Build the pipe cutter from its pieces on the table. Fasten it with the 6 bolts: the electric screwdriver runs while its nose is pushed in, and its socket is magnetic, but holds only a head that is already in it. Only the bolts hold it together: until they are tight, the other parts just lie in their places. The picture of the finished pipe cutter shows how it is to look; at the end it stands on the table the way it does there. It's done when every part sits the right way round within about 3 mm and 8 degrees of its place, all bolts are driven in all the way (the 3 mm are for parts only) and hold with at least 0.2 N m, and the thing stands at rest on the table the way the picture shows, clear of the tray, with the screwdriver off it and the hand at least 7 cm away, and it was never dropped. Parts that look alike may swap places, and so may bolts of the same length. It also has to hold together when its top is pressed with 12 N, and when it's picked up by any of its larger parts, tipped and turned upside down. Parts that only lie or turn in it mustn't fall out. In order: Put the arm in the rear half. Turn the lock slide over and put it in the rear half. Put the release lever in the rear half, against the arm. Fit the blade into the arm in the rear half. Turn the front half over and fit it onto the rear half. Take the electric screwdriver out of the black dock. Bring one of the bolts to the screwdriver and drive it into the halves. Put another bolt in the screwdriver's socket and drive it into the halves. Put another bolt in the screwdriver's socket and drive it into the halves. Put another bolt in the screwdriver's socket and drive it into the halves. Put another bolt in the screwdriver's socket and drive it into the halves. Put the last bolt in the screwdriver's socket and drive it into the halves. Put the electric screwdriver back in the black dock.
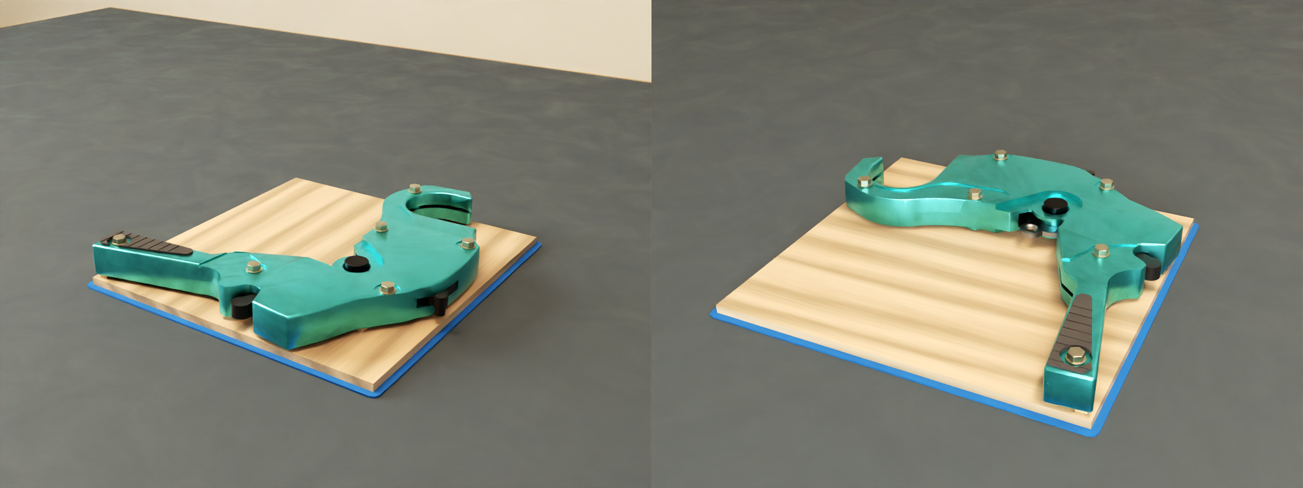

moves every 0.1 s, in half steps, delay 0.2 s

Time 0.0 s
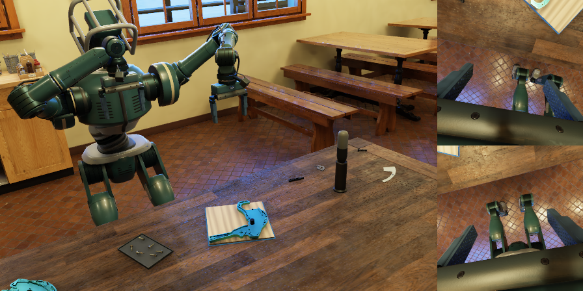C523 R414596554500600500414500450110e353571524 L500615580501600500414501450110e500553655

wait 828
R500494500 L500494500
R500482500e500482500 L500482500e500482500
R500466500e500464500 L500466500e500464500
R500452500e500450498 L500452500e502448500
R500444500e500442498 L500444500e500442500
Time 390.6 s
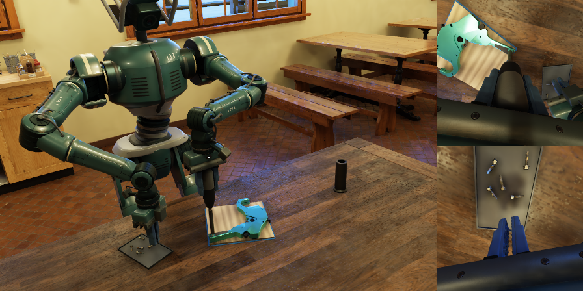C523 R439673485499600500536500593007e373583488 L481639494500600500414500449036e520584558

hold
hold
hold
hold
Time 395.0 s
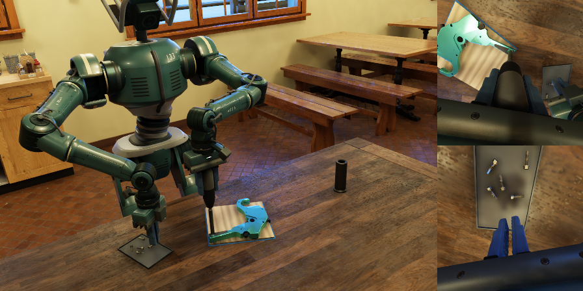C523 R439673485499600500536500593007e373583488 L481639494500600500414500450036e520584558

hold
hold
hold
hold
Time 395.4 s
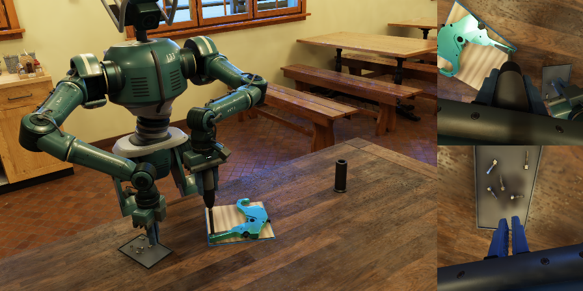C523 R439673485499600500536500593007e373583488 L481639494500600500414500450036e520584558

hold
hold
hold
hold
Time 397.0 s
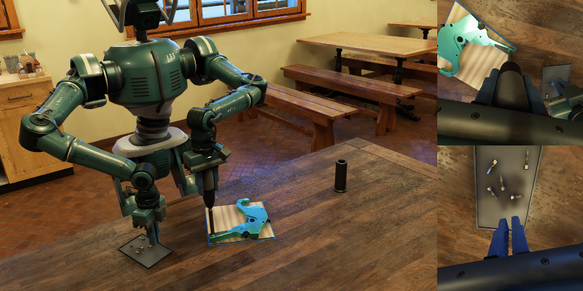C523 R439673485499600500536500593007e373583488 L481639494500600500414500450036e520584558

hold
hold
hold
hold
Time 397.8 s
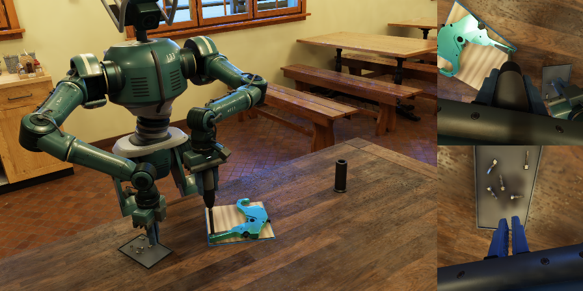C523 R439673485499600500536500593007e373583488 L481639494500600500414500450036e520584558

hold
hold
hold
hold
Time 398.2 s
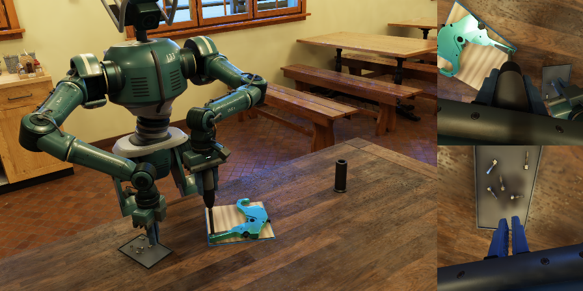C523 R439673485499600500536500593007e373583488 L481639494501600500414500450036e520584558

hold
hold
hold
hold
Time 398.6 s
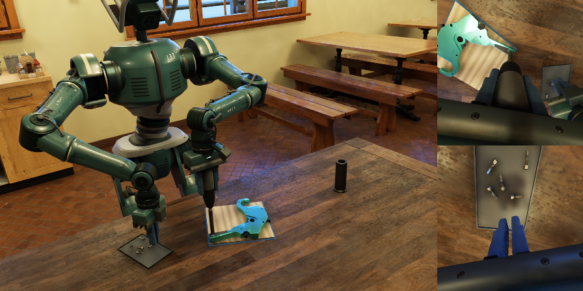C523 R439673485499600500536500593007e373583488 L481639494500600500414500450036e520584558

hold
hold
hold
hold
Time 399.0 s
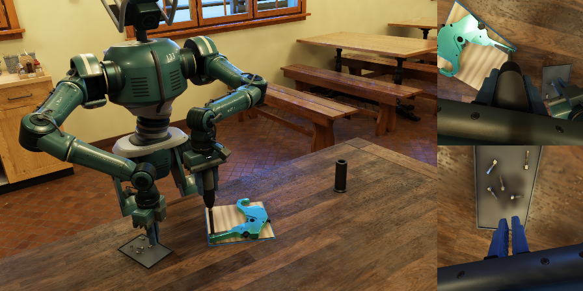C523 R439673485499600500536500593007e373583488 L481639494500600500414500450036e520584558

hold
hold
hold
hold
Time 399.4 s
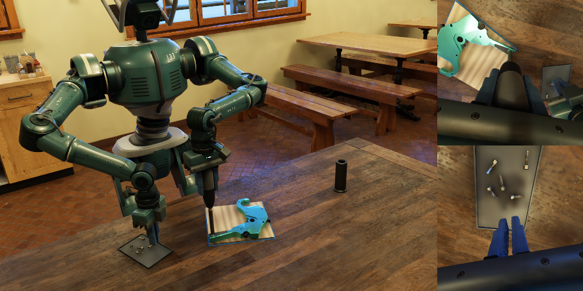C523 R439673485499600500536500593007e373583488 L481639494500600500414500450036e520584558

hold
hold
hold
hold
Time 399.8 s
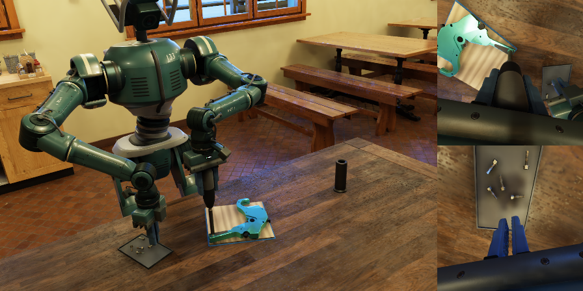C523 R439673485499600500536500593007e373583488 L481639494500600500414500450036e520584558

hold
hold
hold
hold
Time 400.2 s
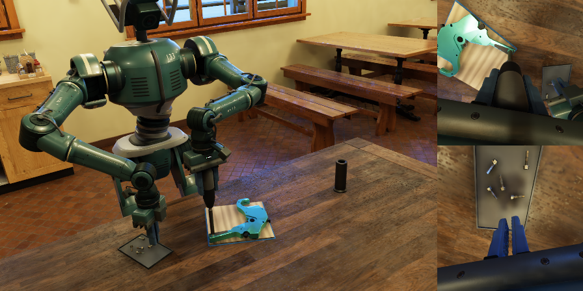C523 R439673485499600500536500593007e373583488 L481639494501600500414500449036e520584558

hold
hold
hold
hold
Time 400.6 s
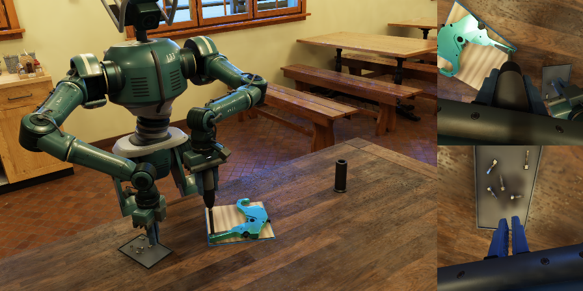C523 R439673485499600500536500593007e373583488 L481639494500600500414500449036e520584558

hold
hold
hold
hold
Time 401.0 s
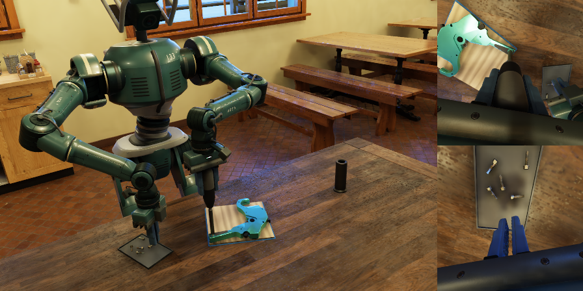C523 R439673485499600500536500593007e373583488 L481639494501600500414501450036e520584558

hold
hold
hold
hold
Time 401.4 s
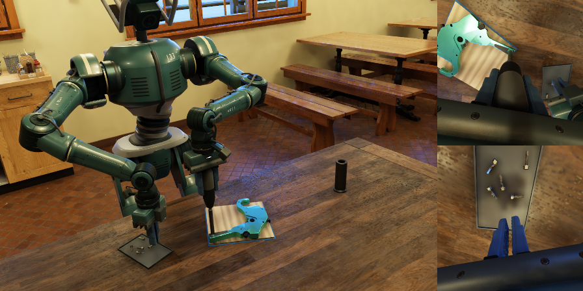C523 R439673485499600500536500593007e373583488 L481639494501600500414500450036e520584558

hold
hold
hold
hold
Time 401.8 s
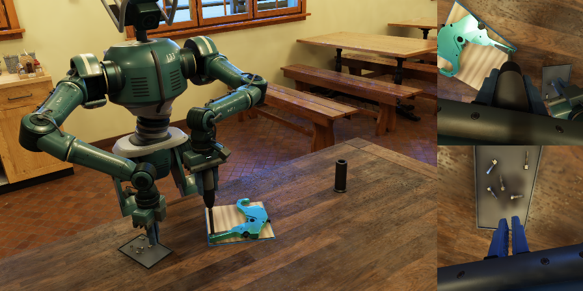C523 R439673485499600500536500593007e373583488 L481639494501600500414500450036e520584558

hold
hold
hold
hold
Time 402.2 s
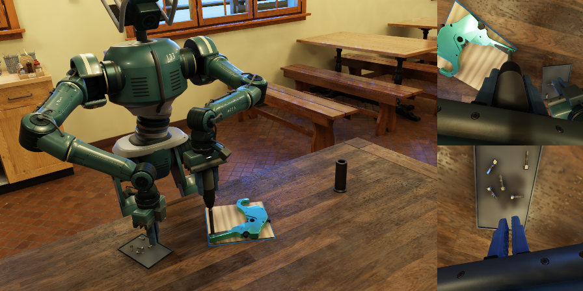C523 R439673485499600500536500593007e373583488 L481639494501600500414500450036e520584558

hold
hold
hold
hold
